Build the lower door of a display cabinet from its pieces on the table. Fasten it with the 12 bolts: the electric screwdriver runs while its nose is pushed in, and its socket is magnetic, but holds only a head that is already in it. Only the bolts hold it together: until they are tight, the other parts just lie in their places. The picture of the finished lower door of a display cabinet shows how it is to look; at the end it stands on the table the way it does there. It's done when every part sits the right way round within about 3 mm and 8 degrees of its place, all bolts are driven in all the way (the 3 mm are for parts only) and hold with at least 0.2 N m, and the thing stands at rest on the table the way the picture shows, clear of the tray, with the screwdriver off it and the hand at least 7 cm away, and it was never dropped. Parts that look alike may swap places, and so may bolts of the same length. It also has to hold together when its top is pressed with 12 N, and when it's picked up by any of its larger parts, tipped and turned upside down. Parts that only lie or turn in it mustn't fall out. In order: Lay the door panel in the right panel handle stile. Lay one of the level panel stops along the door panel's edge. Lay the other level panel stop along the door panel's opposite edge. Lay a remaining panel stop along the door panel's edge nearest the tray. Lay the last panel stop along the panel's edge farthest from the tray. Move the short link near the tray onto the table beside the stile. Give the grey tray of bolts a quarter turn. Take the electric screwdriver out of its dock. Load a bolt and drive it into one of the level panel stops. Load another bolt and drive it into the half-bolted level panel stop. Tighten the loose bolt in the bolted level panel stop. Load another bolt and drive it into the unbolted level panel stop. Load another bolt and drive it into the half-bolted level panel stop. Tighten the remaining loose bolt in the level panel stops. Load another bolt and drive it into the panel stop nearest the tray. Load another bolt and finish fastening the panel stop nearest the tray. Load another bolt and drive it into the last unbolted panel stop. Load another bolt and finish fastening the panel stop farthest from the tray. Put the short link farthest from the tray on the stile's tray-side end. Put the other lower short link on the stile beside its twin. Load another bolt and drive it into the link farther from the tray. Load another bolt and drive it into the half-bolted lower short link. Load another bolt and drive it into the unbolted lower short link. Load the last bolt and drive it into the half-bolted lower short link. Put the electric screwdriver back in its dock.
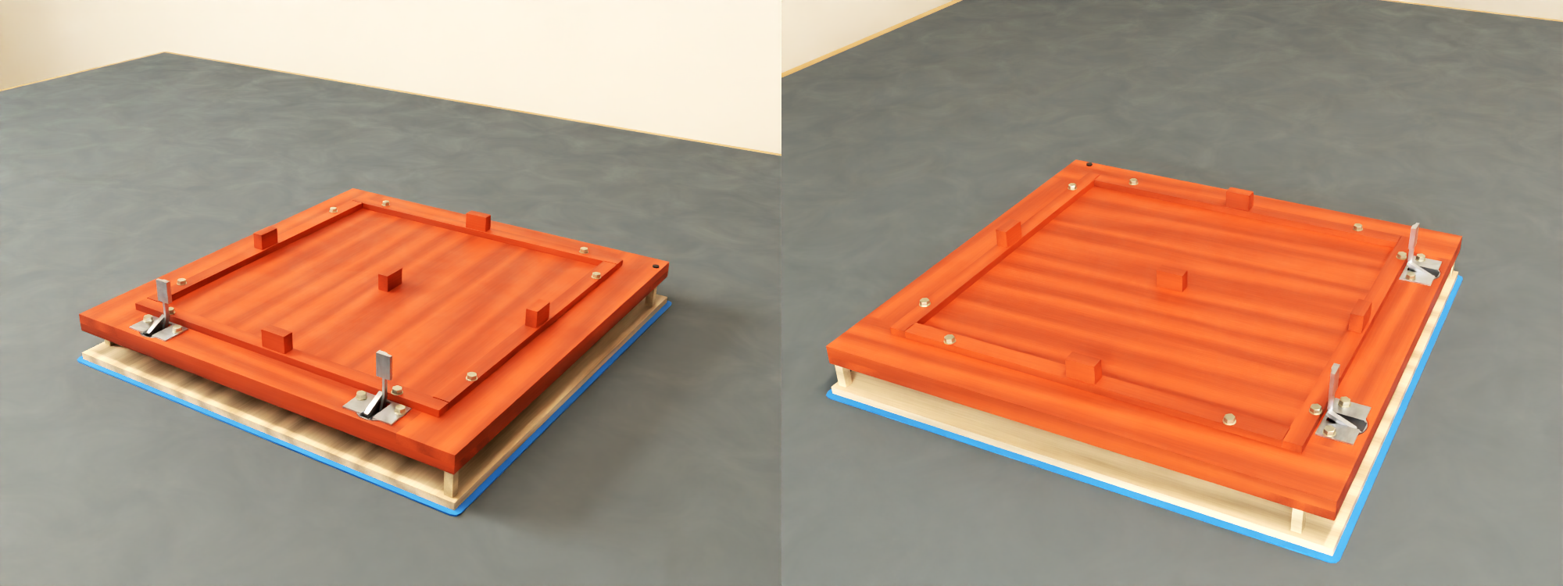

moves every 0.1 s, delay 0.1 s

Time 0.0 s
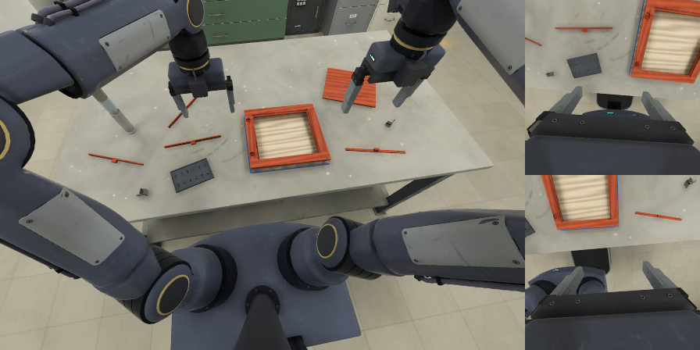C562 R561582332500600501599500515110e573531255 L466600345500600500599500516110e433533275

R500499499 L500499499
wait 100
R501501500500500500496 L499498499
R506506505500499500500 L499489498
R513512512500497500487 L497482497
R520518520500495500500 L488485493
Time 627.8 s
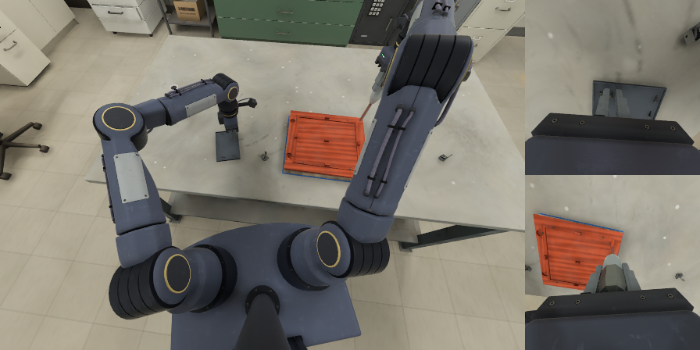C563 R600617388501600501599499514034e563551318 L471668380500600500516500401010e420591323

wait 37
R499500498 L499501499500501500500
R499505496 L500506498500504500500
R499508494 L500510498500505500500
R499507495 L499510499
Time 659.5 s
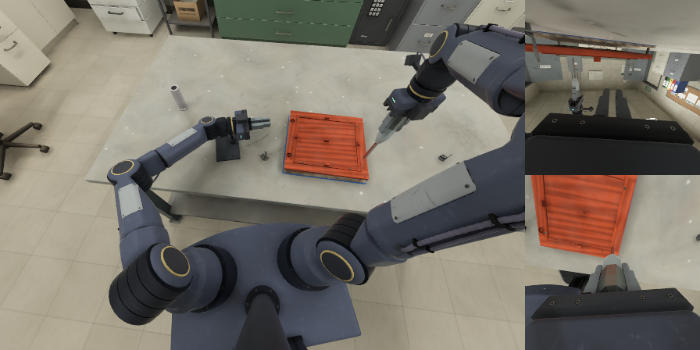C563 R593617343501600501599499514034e570531272 L509649382599501514486500599010e402634313

hold
hold
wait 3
R500499498
hold
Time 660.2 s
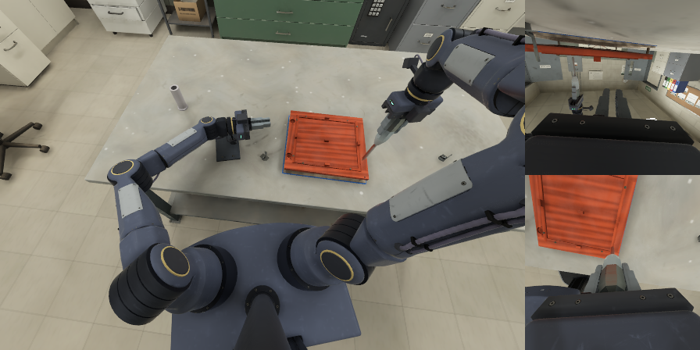C563 R593617343501600501599499514034e570531272 L509649382599501514486500599010e402634313

hold
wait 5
R500502498
R500507496
R501509496
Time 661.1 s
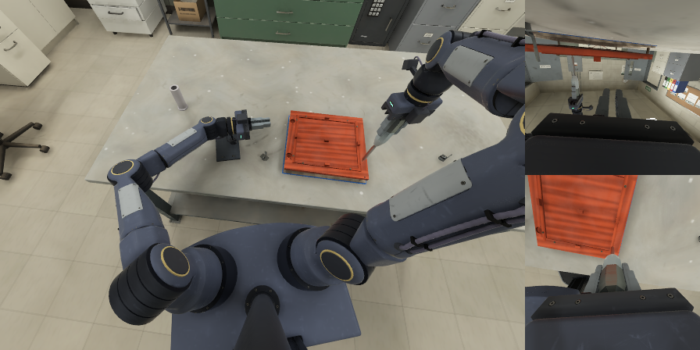C563 R593619343501600501599499514034e570531273 L509649382599501514486500599010e402634313

R500507497
R500505499
R499502499
R499500499
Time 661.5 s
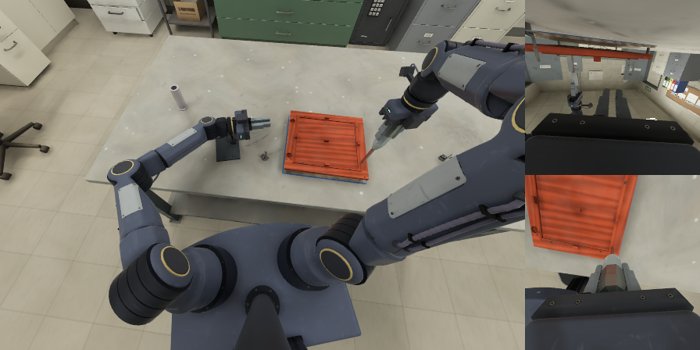C563 R593622342501600501599499514034e569531274 L509649382599501514486500599010e402634313

R500499499
R500499500
R500498501
R499497500
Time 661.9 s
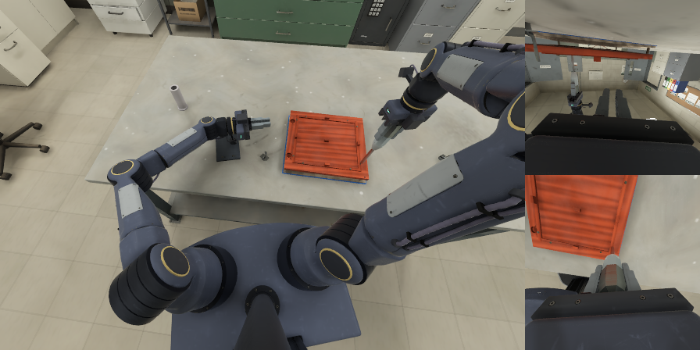C563 R593622343500600501599500514034e569530275 L509649382599501514486500599010e402634313

R498498498
R498498496
R500498496
R501498497
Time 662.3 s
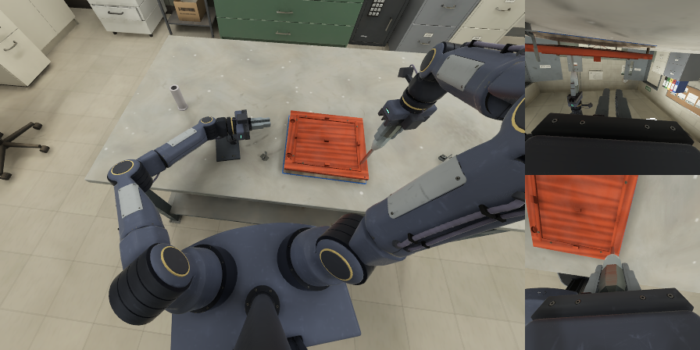C563 R593622342501600501599499514034e570531274 L509649382599501514486500599010e402634313

R502499499
R501498500
R500498501
R499498501
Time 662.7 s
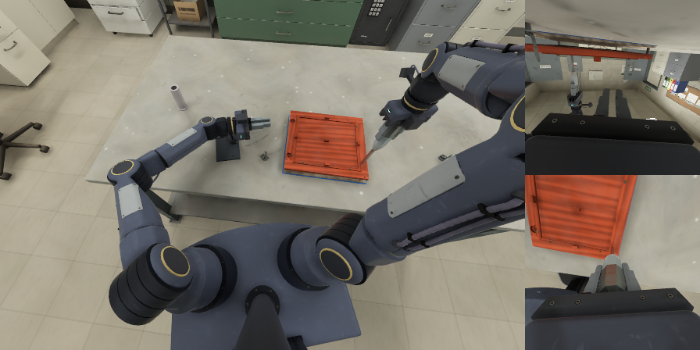C563 R594622342501600501599499514034e569531274 L509649382599501514486500599010e402634313

R498498500
R497498498
R498499497
R500499498
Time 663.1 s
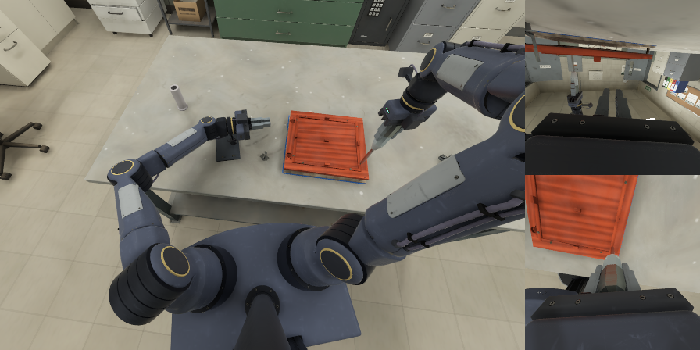C563 R593622342501600501599499514034e570531274 L509649382599501514486500599010e402634313

R501500499
hold
hold
hold
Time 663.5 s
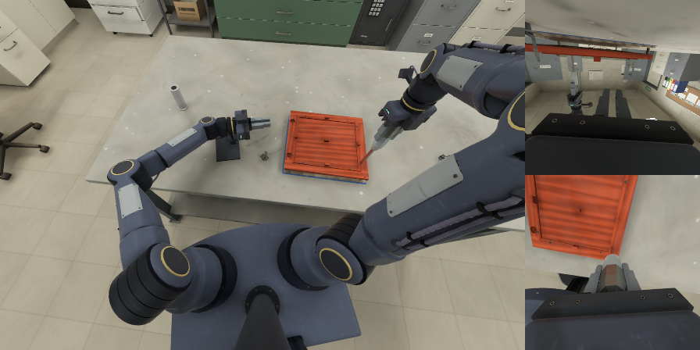C563 R593623342500600501599500514034e569531275 L509649382599501514486500599010e402634313

hold
hold
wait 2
R499499499
R499500498
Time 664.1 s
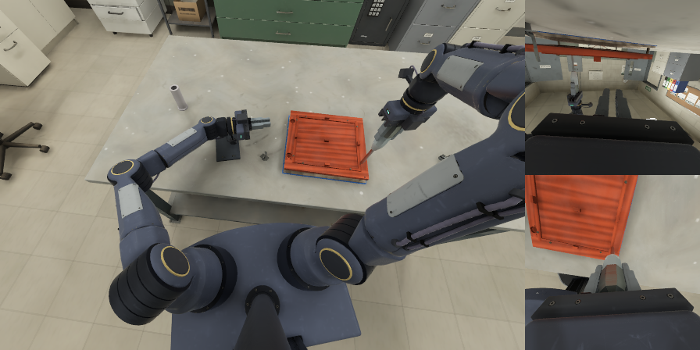C563 R593623342500600501599500514034e569531275 L509649382599501514486500599010e402634313

R499500498
R500500499
R500500499
hold
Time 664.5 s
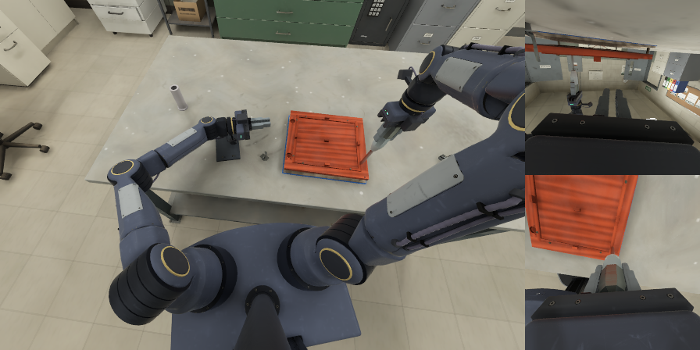C563 R593624342500600501599499514034e569531275 L509649382599501514486500599010e402634313

hold
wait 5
R500500499
R500502499
R500503498
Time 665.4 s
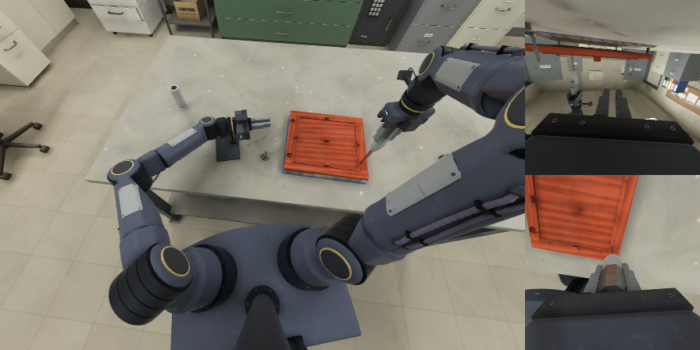C563 R593624342500600501599500514034e569531276 L509649382599501514486500599010e402634313

R500504499
hold
hold
R501502498
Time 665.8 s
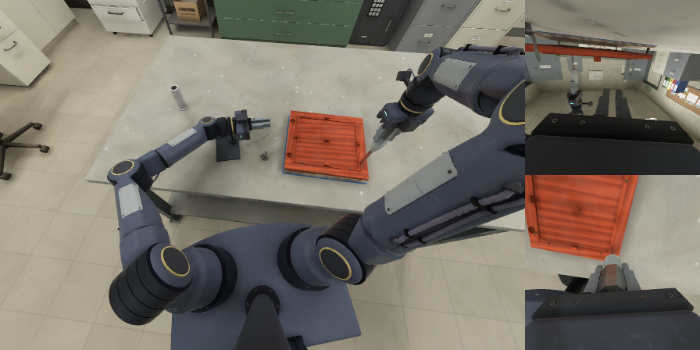C562 R593625343500600501599500514034e568531277 L509649382599501514486500599010e402634313

R501503497
R500503497
hold
R499502498
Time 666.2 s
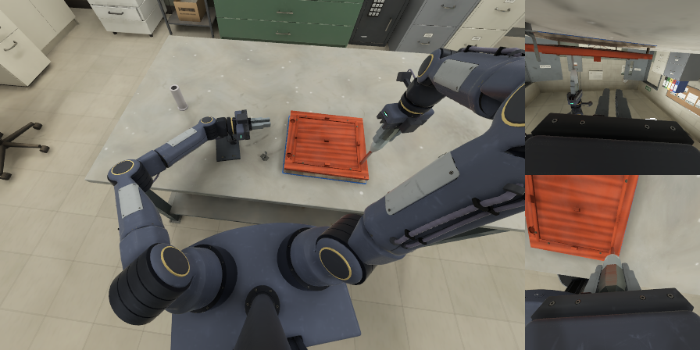C562 R593625342500600502599499514034e569531276 L509649382599501514486500599010e402634313

R499502499
hold
R500503499
R501503499
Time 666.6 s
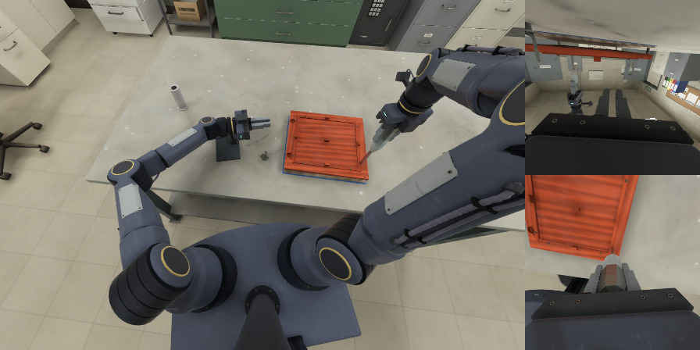C562 R593625343501600501599499514034e568531277 L509649382599501514486500599010e402634313

hold
R501502498
R500502498
R500503498e495499504
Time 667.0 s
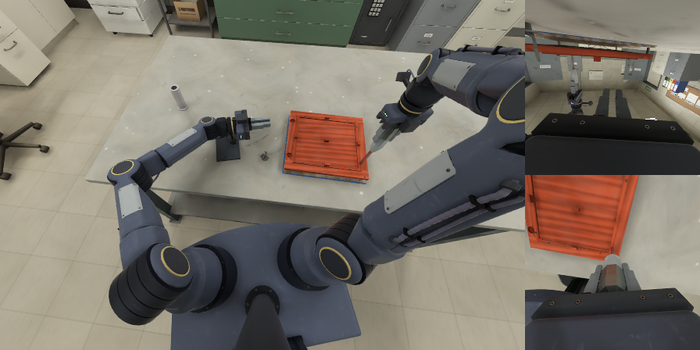C562 R593625343500600501599500514034e568531277 L509649382599501514486500599010e402634313

hold
hold
hold
R500503498
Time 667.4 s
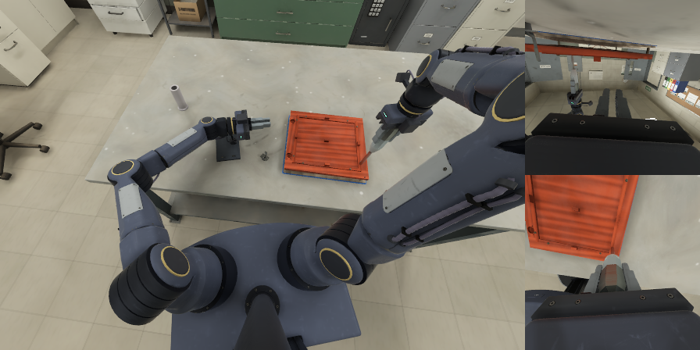C562 R593626343500600501599500514034e567530277 L509649382599501514486500599010e403634313

hold
hold
hold
hold
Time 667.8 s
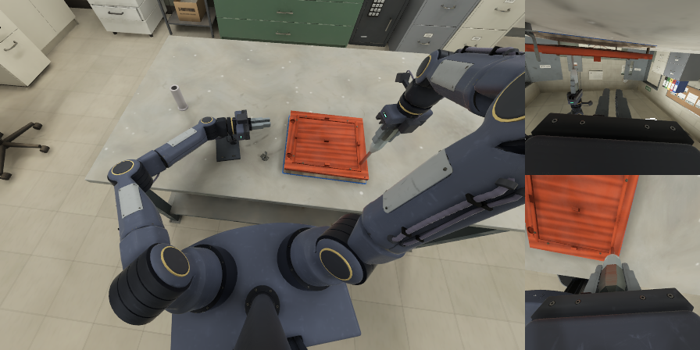C562 R593626342500600501599499514034e567530277 L509649382599501514486500599010e403634313

hold
R500503498
hold
hold
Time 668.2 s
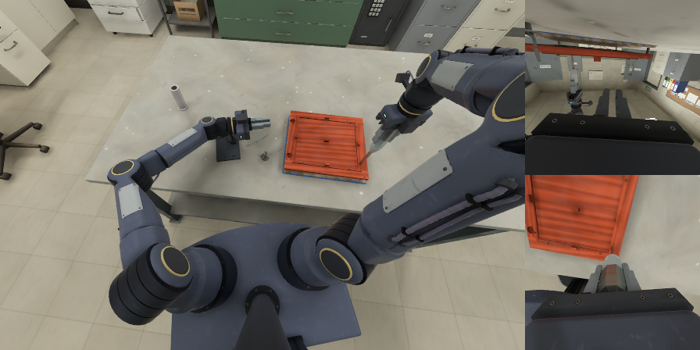C562 R593626342500600501599499514034e567530277 L509649382599501514486500599010e403634313

hold
hold
hold
hold
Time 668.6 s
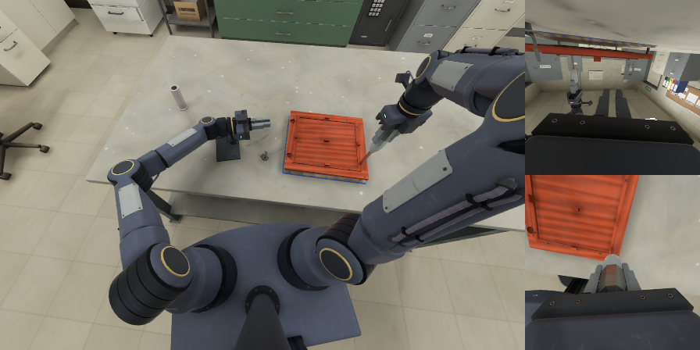C562 R593626342500600501599499514034e567530277 L509649382599501514486500599010e403634313

R500503499
R500502498
hold
R500502498
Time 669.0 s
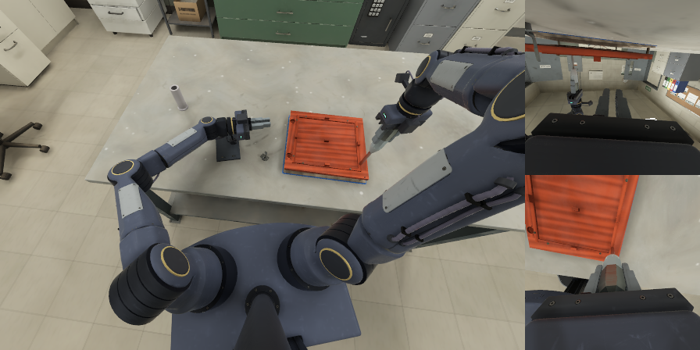C562 R593626342500600501599499514034e567530277 L509649382599501514486500599010e403634313

R500501498
R500499498
R500498498
R500498498
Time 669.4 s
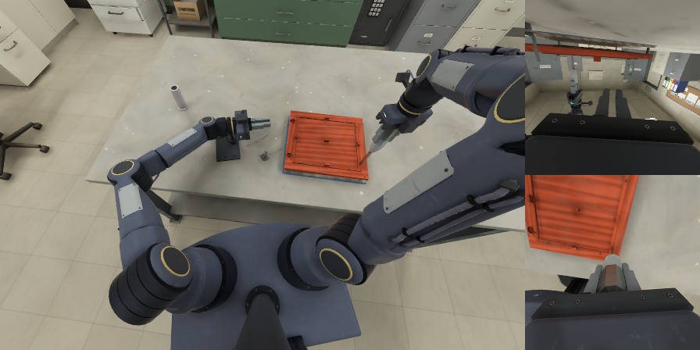C563 R593625342500600501599499514034e568530277 L509649382599501514486500599010e402634313

hold
R500499498
hold
hold
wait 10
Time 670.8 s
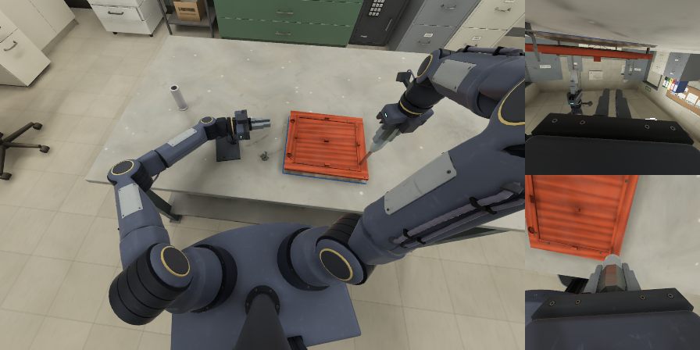C563 R593625342500600502599499514034e568530276 L509649382599501514486500599010e402634313

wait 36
R500498499
R500491499 L500499499504500504500
R500481499 L501499500508500508505
R500470499 L501498499513501512500
R499463499 L501498499517503516503
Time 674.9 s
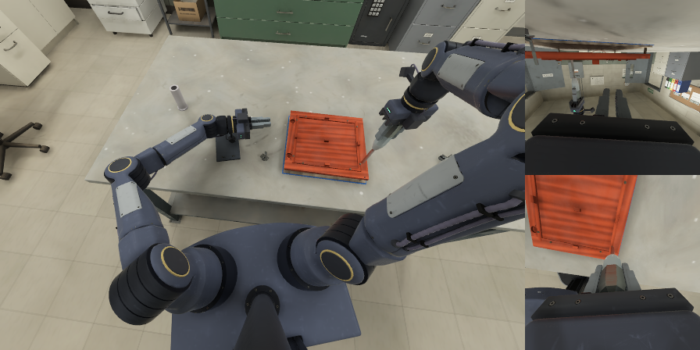C563 R594618342501600501599499514034e570530272 L509649382599510514488487598010e402629314

R494460499500498500500 L501499500518504519500
R487461499500496500500 L500499500519505520500e503465507
R475472500500493500500 L500499500518506519500
R463482500500489501500 L499498500518507518500
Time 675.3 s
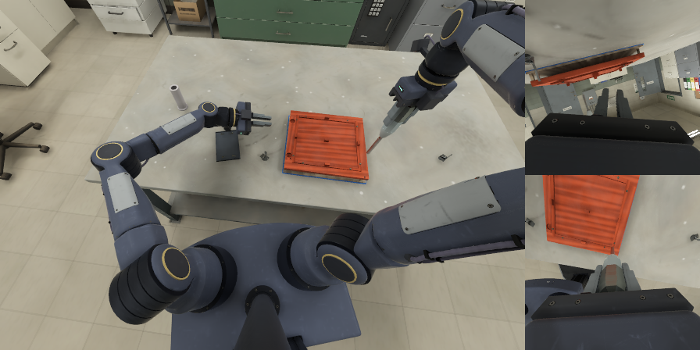C563 R588603342501600501598499519034e576532265 L509649383593534513502459591013e403614318

R454488499500485501500 L499498500518509519500
R451492499500485500500 L499499500517510519503
R453494499500485500500 L499498500516511519500
R457494499500487500500 L498498500515512519504
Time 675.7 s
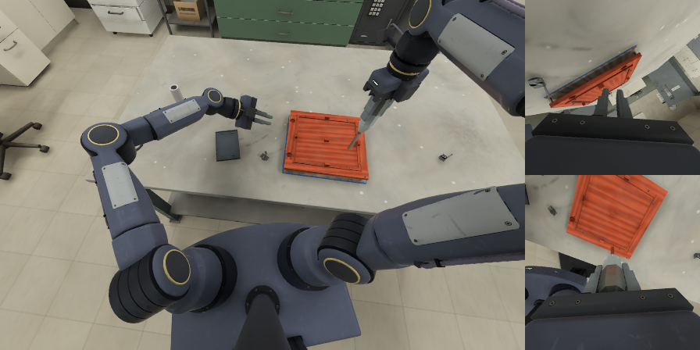C563 R568600343500600501591499541034e577532265 L509649383582556511529441576013e409599320

R466494498500490500500 L499497499515513519500
R476495498500493500500 L499497499514514518500
R488497499500496501500 L498498499513516518500
L498498500512516518500
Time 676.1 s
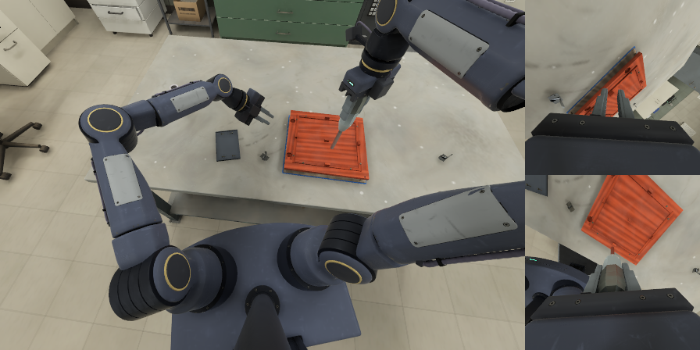C563 R557598343500600501586499551034e575531266 L508648383567574509560440553017e417587321

L498497500512517519500e524486504
L498497499510518518503
L498497499509519518500
L498496500508519518504
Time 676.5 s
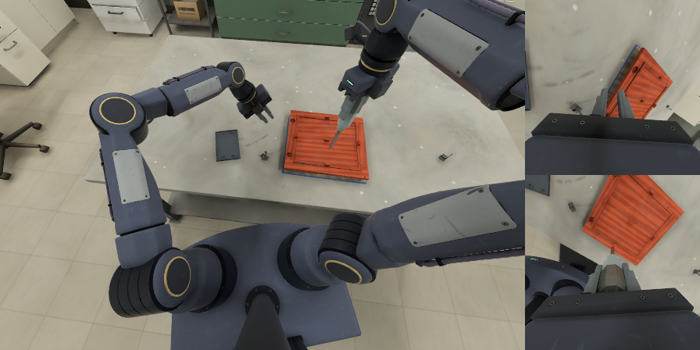C563 R557598343500600501586500551034e575531266 L508647383546588507585453525017e428582322

L498496500507520517500
L497496499505520517500
L497496499504521517500
L498496499503521517500
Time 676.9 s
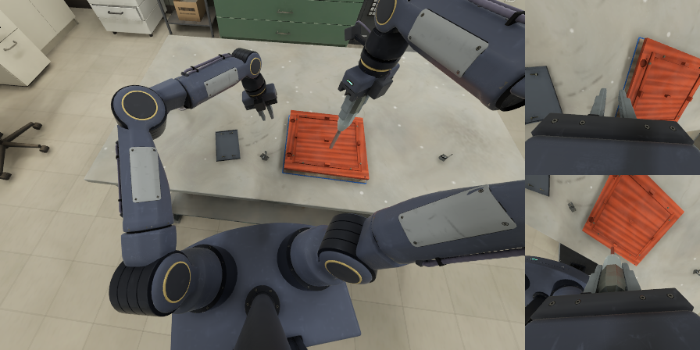C563 R557598343500600501586500551034e575531266 L506645384524597504597476492021e440579324

L497496499501520516500
L497496499500518514505
L497496499500515511500
L498497499500510508500
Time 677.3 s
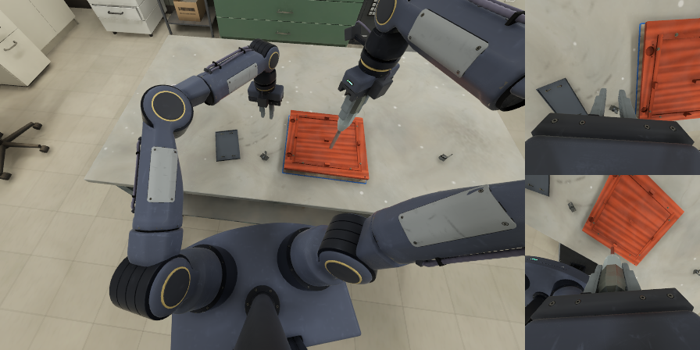C563 R557598343500600501586500551034e575531266 L505644384504600500594497466021e452580324

L499498499500505504500
L500499499500502501497
hold
hold
L499499498500499500507
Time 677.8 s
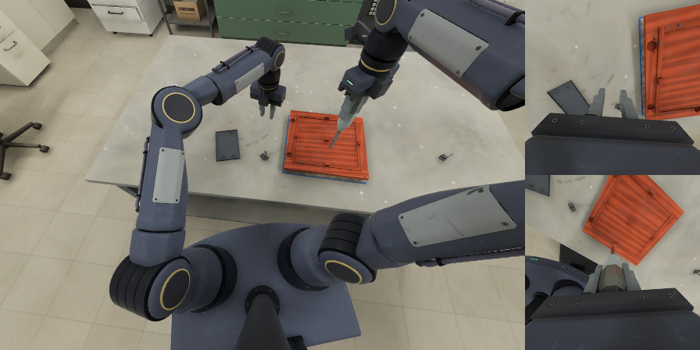C563 R557598343500600501586500551034e575531266 L505644384500600500592500461026e455580324

hold
hold
hold
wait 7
B499495497
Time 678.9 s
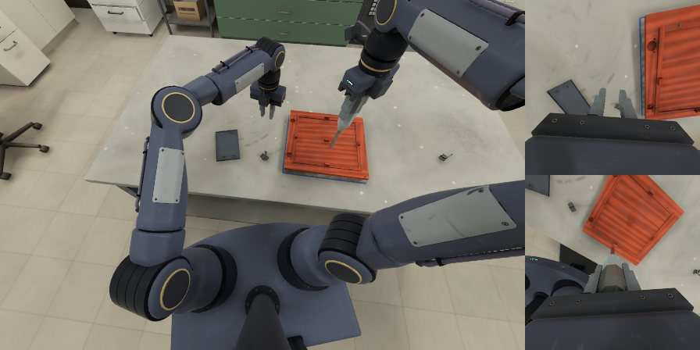C563 R557598343500600501586500551034e575531266 L505644384500600500593500462023e455580324

B497484492
B494471485
B492459479
B490449474
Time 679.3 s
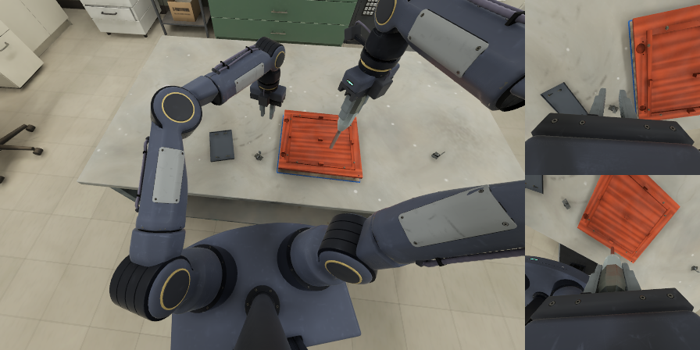C563 R557598343500600501586500551034e579531265 L506644383500600500593500462023e459580324

B489443471
B487439469
B487440468
R499498498 B488443470
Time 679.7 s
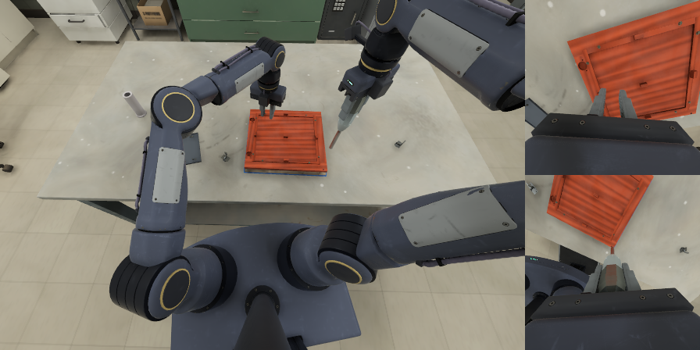C563 R557598342500600501586500551034e578531265 L505644383500600500593500462023e459580324

B490448473
B492457478
B494469484
B496481490
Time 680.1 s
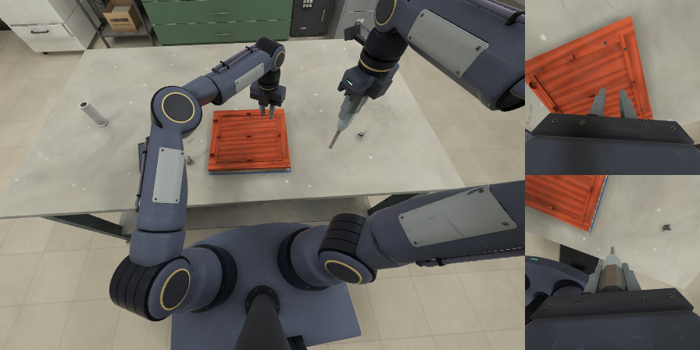C563 R556598343499600501586500551034e575531266 L505644383500600500593500462023e455580324

L498499499 B498491495
B500490495
B501479490
B501466483
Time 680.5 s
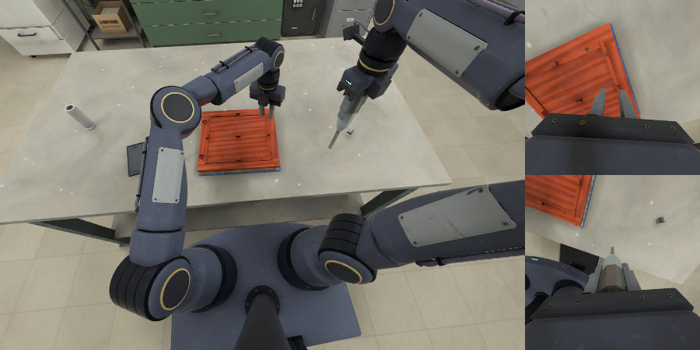C562 R557598343500600501586499551034e576531267 L506644384501600500593500462023e456580324

B500455477
B500447473
B501442471
B501439470
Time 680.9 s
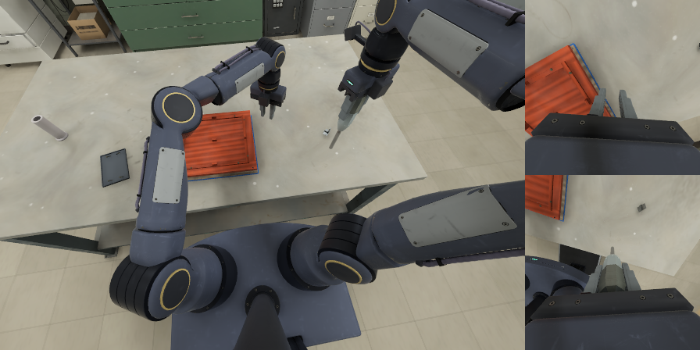C563 R557598343500600501586500551034e578531266 L505644384500600500593500462023e459580325

B500438469
B500443471
B501449474
B501458479
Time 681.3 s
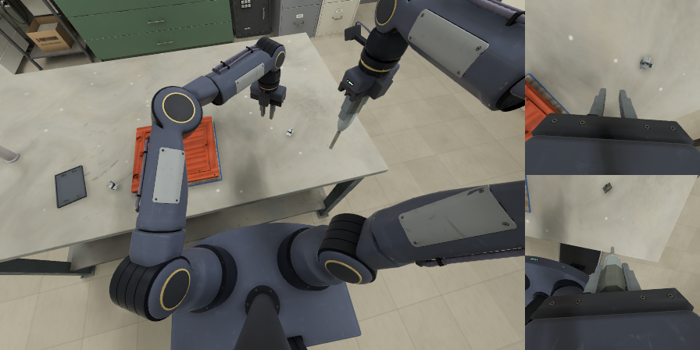C563 R557598343499600501586500551034e577531266 L505644383500600500593500462023e457580325

B500469485
B500483492
hold
hold
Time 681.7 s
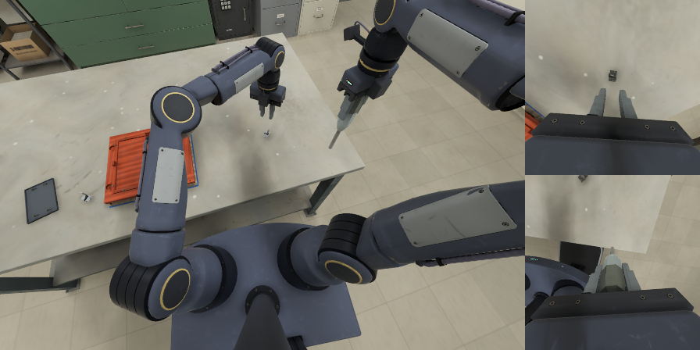C563 R556598343499600501586500551034e574531266 L504644383500600500593500462023e453580324

hold
hold
hold
hold
